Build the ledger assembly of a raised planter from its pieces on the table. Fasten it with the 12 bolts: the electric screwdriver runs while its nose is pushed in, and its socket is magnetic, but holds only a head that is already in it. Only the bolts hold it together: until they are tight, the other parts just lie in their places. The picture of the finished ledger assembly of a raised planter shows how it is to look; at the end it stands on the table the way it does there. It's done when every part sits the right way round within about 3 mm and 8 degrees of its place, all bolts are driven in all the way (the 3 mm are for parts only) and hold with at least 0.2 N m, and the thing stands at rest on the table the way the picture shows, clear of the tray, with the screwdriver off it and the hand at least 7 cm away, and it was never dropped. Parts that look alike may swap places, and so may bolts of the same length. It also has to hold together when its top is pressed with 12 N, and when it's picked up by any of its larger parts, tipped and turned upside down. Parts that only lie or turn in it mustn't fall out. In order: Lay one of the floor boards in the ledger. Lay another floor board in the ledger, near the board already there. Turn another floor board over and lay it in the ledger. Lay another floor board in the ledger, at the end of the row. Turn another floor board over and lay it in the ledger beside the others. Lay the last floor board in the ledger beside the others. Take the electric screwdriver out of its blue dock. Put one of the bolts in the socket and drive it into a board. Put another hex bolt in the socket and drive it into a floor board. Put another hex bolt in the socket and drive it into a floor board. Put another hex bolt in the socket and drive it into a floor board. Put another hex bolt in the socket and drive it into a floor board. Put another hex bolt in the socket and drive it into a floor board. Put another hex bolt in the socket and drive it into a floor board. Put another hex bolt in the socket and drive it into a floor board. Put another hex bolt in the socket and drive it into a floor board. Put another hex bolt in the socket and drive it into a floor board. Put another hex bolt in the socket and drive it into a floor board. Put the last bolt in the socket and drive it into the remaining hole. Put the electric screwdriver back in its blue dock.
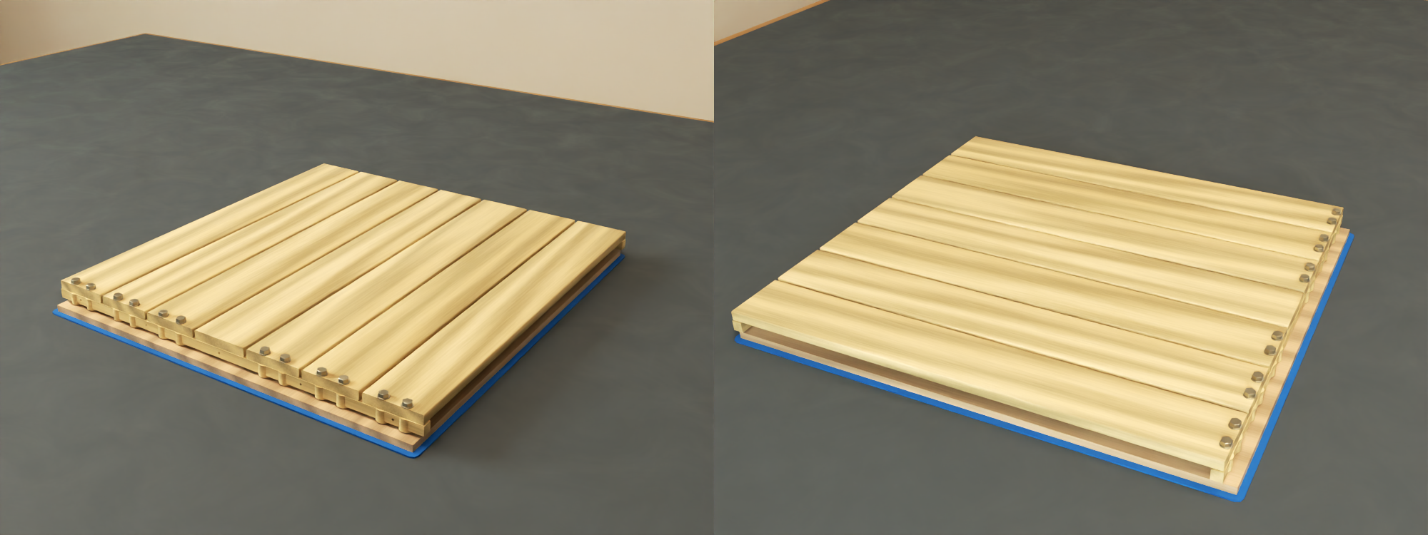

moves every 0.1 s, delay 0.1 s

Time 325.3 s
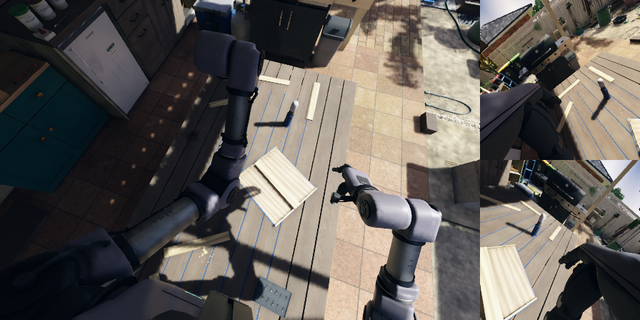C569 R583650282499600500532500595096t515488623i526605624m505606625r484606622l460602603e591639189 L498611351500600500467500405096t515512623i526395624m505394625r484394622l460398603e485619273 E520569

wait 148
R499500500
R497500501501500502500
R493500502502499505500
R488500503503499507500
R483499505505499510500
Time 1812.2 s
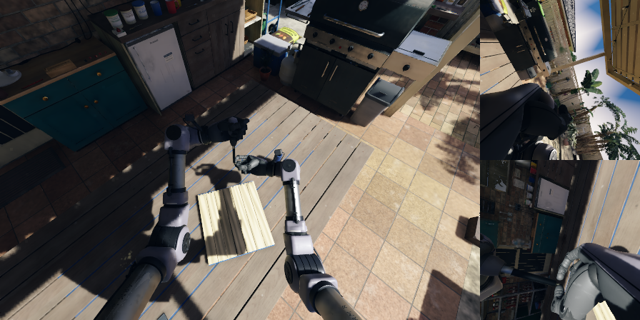C560 R491650332404485475471559575002t516535608i522559609m505544571r489541563l473538556e543643242 L505605339584472454447478418000t535437603i521463569m505464568r489467563l474467557e449631260 E500560

R513506501m500500502l500500502 Li497492487m505493490r503488492l502491493
R526508500r500500501 Li497492488m505493490r503488492l502491493
R536510500501499499500l500500501 Li497492488m505493490r503488492l502491493
R536513504505496495500 Li497492488m505493490r503488492l502491492
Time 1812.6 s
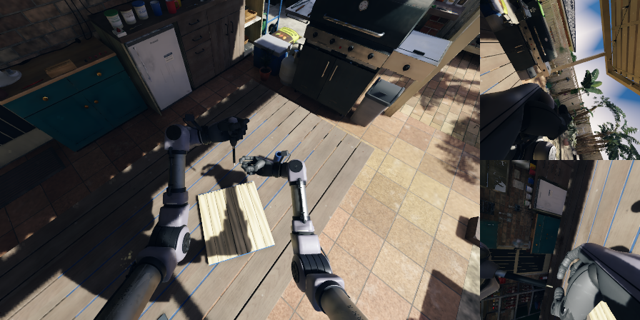C560 R499653332404485475471559575005t515532608i522561609m505544574r489540566l473538559e548644242 L505605339584472454447478418000t535437603i521463569m505464568r489467563l474467557e449631260 E500560

R530514508509494491500 L500504499502500500500i497492487m505493490r503488492l502491492
R519511510511494489500 L500516493505500501500i497492487m505493490r503488492l502491492
R511511509511493488500 L501530487507500501500i497492488m505493490r503488492l502491492
R507512509512493487500 L501540483509500500500i497492488m505493490r503488492l502491492
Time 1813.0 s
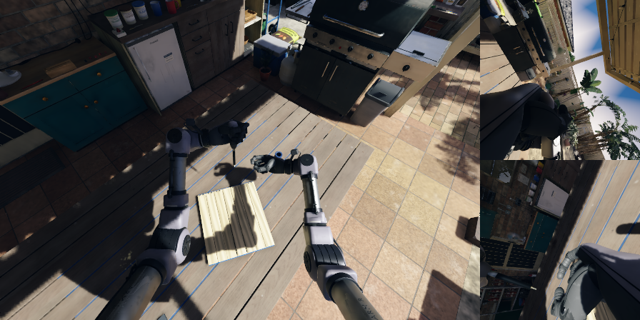C560 R511660335406502466472552580006t515532608i522561609m505544574r489540566l473537559e557641248 L505610337584475452448482417000t535437603i521463569m505464568r489467563l474467557e449632259 E500560

R506511510512493488500 L500544482510501500500i497492488m505493490r503488492l502491492
R505510510512493488500 L500548480511501501500i497492488m505493490r503488492l502491493
R505510509512493488500 L501546479511501501500i497492488m505493490r503488492l502491493
R505510508512493487500 L501545479511501500500i497492487m505493490r503488492l502491493
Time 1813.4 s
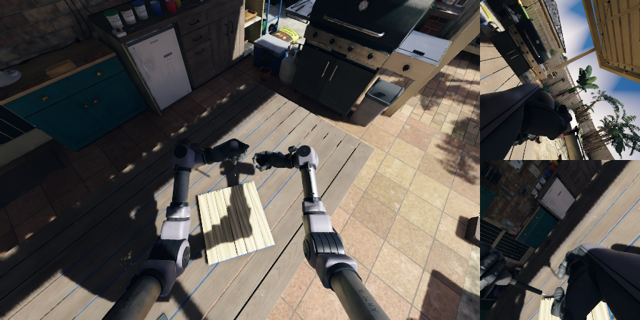C560 R514666340414529458471541587006t515532608i522561609m505544574r489541566l473537559e556634257 L505632327584483448447497415000t535437603i521463569m505464568r489467563l474467557e448639250 E500560

R504510508512493487500 L500542482510500500500i497492487m505493490r503488492l502491492
R504510509511493488500 L499538487508500501500i497492488m505493490r503488492l502491492
R505511509511493488500 L499536492506501501500i497492488m505493490r503488492l502491492
R505511509512493488500 L499532497i497492488m505493490r503488492l502491492
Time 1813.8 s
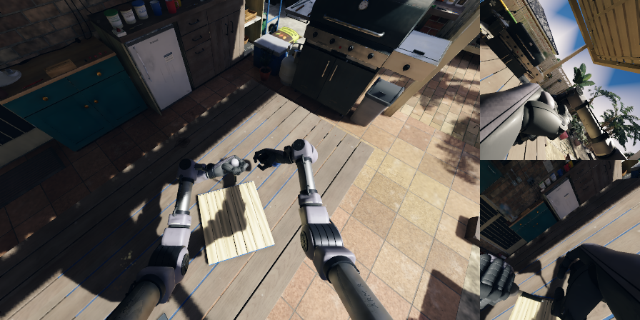C560 R517672343426551456468531590006t515532608i522561609m505544574r489541566l473537559e553630262 L505651321583489446446508416000t535437603i521463569m505464568r489467563l474467557e447640248 E500560

R504510508512493488500 L500524500501500501500i497492488m505493490r503488492l502491492
R504511508512493487500 L500513501i497492487m505493490r503488492l502491492
R504511508512493488500 Li497492487m505493490r503488492l502491493
R504511508512493488500 Li497492488m505493490r503488492l502491493
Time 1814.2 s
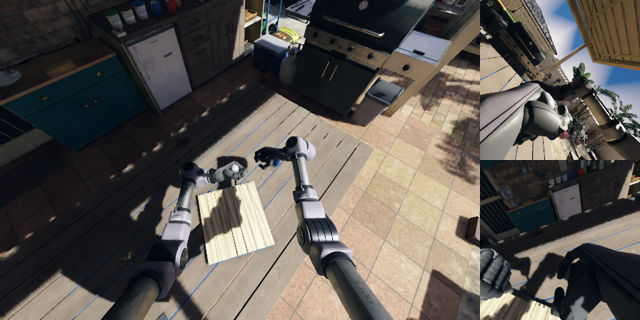C560 R519677346440569460464522591006t515532608i522561609m505544574r489541566l473537559e551628264 L505657321583490446446508416000t535437603i521463569m505464568r489467563l474467557e447639250 E500560

R504512508512493488500 Li497492488m505493490r503488492l502491493
R504512508512493487500 Li497492488m505493490r503488492l502491492
R504512508512493487500 Li497492487m505493490r503488492l502491492
R504512508512493488500 Li497492487m505493490r503488492l502491492
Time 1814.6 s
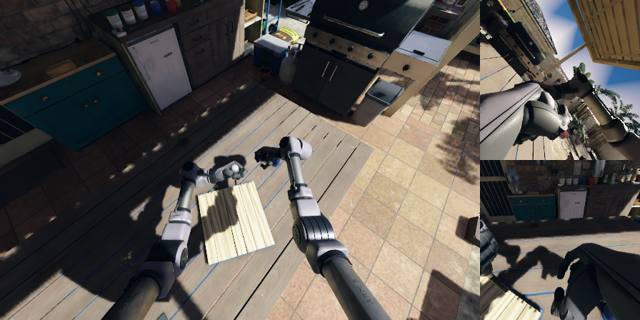C560 R521683350458585468457513589006t515532608i522561609m505544574r489541566l473537559e548627265 L505657321583490446446508416000t535437603i521463569m505464568r489467563l474467557e447639250 E500560

R504512507512493488500 Li497492488m505493490r503488492l502491492
R504512507512493488500 Li497492488m505493490r503488492l502491492
R504512507512493488500 Li497492488m505493490r503488492l502491492
R504513506512493488500 Li497492488m505493490r503488492l502491492
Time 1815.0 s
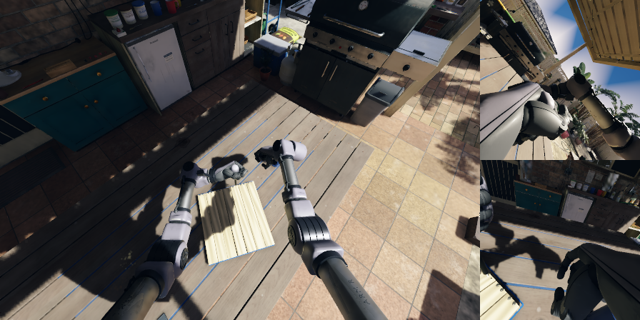C560 R524689354480596483448504585006t515532608i522561609m505544574r489541566l473537559e544627264 L505657321583490446446508416000t535437603i521463569m505464568r489467563l474467557e447639250 E500560

R504514506512493488500 Li497492488m505493490r503488492l502491493
R504513506511493488500 Li497492488m505493490r503488492l502491493
R503509506510494489500 Li497492487m505493490r503488492l502491493
R502505504 Li497492487m505493490r503488492l502491492
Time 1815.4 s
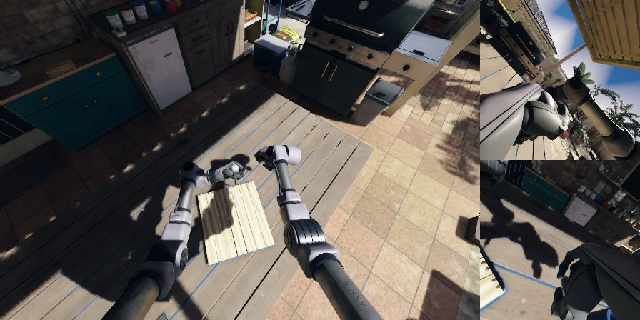C560 R527695358498600498440500580006t515532608i522561609m505544574r489541566l473537559e541628263 L505657321583490446446508416000t535437603i521463569m505464568r489467563l474467557e447639250 E500560

R501502501502499498500 Li497492488m505493490r503488492l502491492
Li497492488m505493490r503488492l502491492
Li497492488m505493490r503488492l502491492
Li497492488m505493490r503488492l502491492
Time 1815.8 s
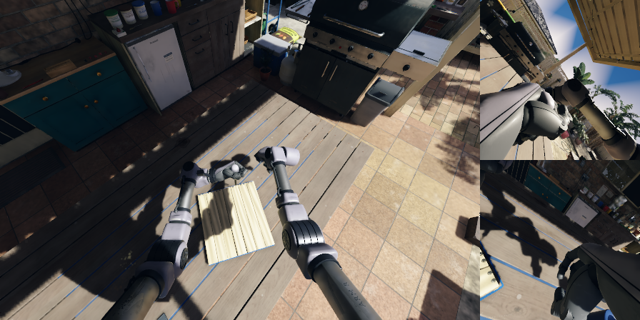C560 R527695358500600500439500579006t515532608i522561609m505544574r489541566l473537559e540629262 L505657321583490446446508416000t535437603i521463569m505464568r489467563l474467557e447639250 E500560

Li497492487m505493490r503488492l502491492
Li497492487m505493490r503488492l502491493
Li497492488m505493490r503488492l502491493
Li497492488m505493490r503488492l502491493
Li497492488m505493490r503488492l502491492
Li497492487m505493490r503488492l502491492
Li497492487m505493490r503488492l502491492
Li497492488m505493490r503488492l502491492
Li497492488m505493490r503488492l502491492
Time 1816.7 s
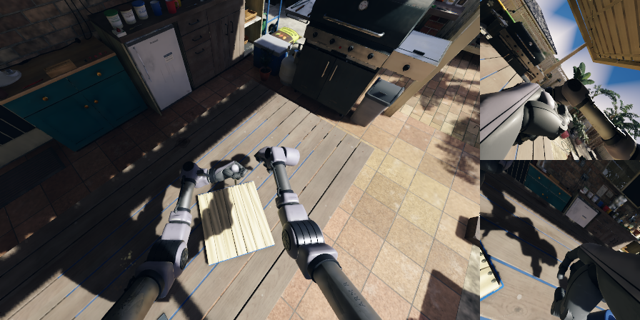C560 R527695358499600500439500579006t515532608i522561609m505544574r489541566l473537559e540629262 L505657321583490446446508416000t535437603i521463569m505464568r489467563l474467557e447639250 E500560

Li497492488m505493490r503488492l502491492
Li497492488m505493490r503488492l502491493
Li497492488m505493490r503488492l502491493
Li497492488m505493490r503488492l502491493
Li497492487m505493490r503488492l502491492
Li497492487m505493490r503488492l502491492
Li497492488m505493490r503488492l502491492
Li497492488m505493490r503488492l502491492
Li497492488m505493490r503488492l502491492
Li497492488m505493490r503488492l502491492
Li497492488m505493490r503488492l502491493
Li497492487m505493490r503488492l502491493
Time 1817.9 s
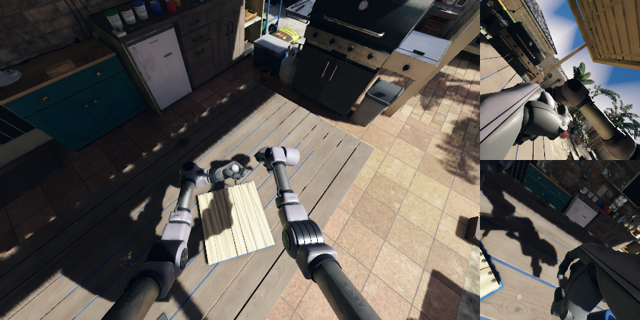C560 R527695358499600500439500579006t515532608i522561609m505544574r489541566l473537559e540629262 L505657321583490446446508416000t535437603i521463569m505464568r489467563l474467557e447639250 E500560

Li497492487m505493490r503488492l502491493
Li497492488m505493490r503488492l502491492
Li497492488m505493490r503488492l502491492
Li497492488m505493490r503488492l502491492
Li497492487m505493490r503488492l502491492
Li497492487m505493490r503488492l502491492
Li497492488m505493490r503488492l502491493
Li497492488m505493490r503488492l502491493
Li497492488m505493490r503488492l502491493
Li497492487m505493490r503488492l502491492
Li497492487m505493490r503488492l502491492
Li497492488m505493490r503488492l502491492
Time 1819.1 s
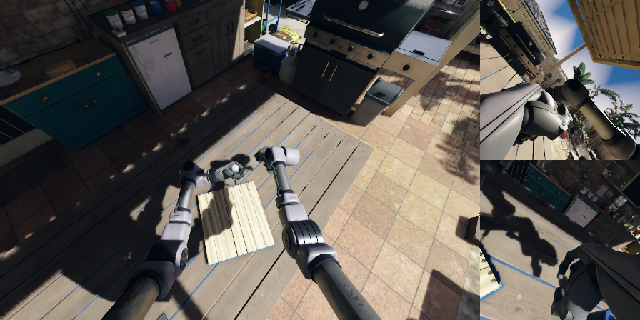C560 R527695358499600500439500579006t515532608i522561609m505544574r489541566l473537559e540629262 L505657321583490446446508416000t535437603i521463569m505464568r489467563l474467557e447639250 E500560

Li497492488m505493490r503488492l502491492
Li497492488m505493490r503488492l502491492
Li497492488m505493490r503488492l502491493
Li497492488m505493490r503488492l502491493
L500502501i497492488m505493490r503488492l502491493
L500505503i497492487m505493490r503488492l502491492
L500505504i497492487m505493490r503488492l502491492
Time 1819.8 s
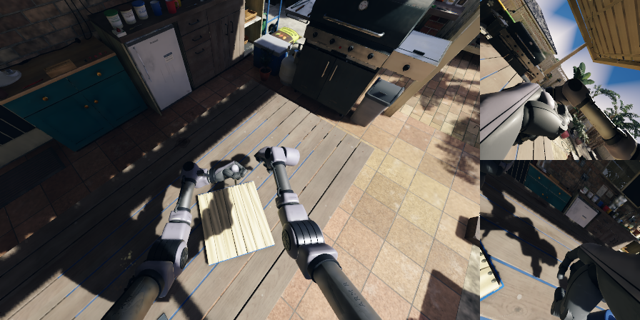C560 R527695358499600500439500579006t515532608i522561609m505544574r489541566l473537559e540629262 L505658321583490446446508416000t535437603i521463569m505464568r489467563l474467557e447639251 E500560

L500505502i497492488m505493490r503488492l502491492
Li497492488m505493490r503488492l502491492
L500501500i497492488m505493490r503488492l502491492
Li497492488m505493490r503488492l502491493
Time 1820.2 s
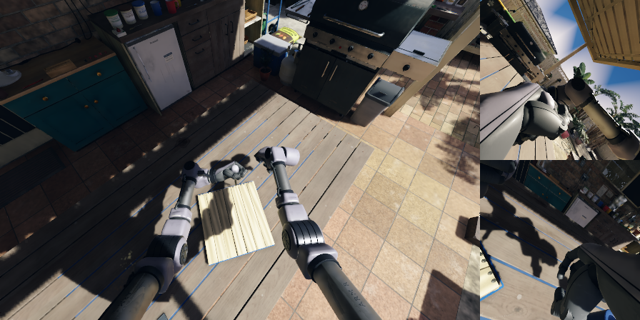C560 R527695358499600500439500579006t515532608i522561609m505544574r489541566l473537559e540629262 L505660322583490446446508416000t535437603i521463569m505464568r489467563l474467557e446637253 E500560

Li497492488m505493490r503488492l502491493
Li497492487m505493490r503488492l502491493
Li497492487m505493490r503488492l502491492
Li497492487m505493490r503488492l502491492
Li497492488m505493490r503488492l502491492
Li497492488m505493490r503488492l502491492
Li497492488m505493490r503488492l502491492
Li497492488m505493490r503488492l502491493
Li497492488m505493490r503488492l502491493
Li497492488m505493490r503488492l502491493
Li497492487m505493490r503488492l502491492
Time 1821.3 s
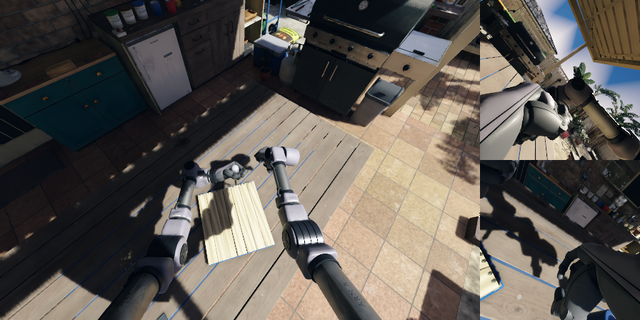C560 R527695358499600500439500579006t515532608i522561609m505544574r489541566l473537559e540629262 L505660322583490446446508416000t535437603i521463569m505464568r489467563l474467557e446637253 E500560

Li497492487m505493490r503488492l502491492
Li497492488m505493490r503488492l502491492
Li497492488m505493490r503488492l502491492
Li497492488m505493490r503488492l502491492
R500501500 L500501501i497492488m505493490r503488492l502491493
R500504500e500504500 L500503501i497492488m505493490r503488492l502491493e500503501
R500506500e500507500 L500506500i497492487m505493490r503488492l502491493e500508499
R500507500e500509500 L500508500i497492487m505493490r503488492l502491492e500509499
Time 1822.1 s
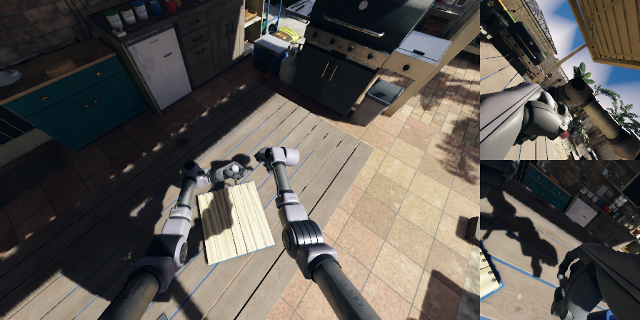C560 R527696358499600500439500579006t515532608i522561609m505544574r489541566l473537559e540629262 L505660322583490446446508416000t535437603i521463569m505464568r489467563l474467557e446637254 E500560

R500498500e500498500 L500499500i497492488m505493490r503488492l502491492e500498501
R500495500 Li497492488m505493490r503488492l502491492
Li497492488m505493490r503488492l502491492
R500502499 Li497492487m505493490r503488492l502491492
